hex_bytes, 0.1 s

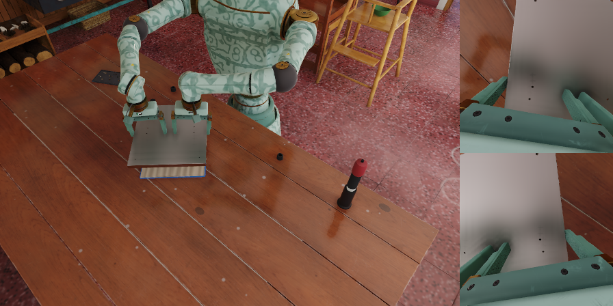R -305 862 890, 8 100 0, -100 8 -2, 110. L -147 863 895, -9 100 0, -100 -8 -4, 110. Base. Camera 972, -1 74 67, 100 1 0

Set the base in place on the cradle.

7F07E78107F881C7FB0007F27E28187E980A803000800800800
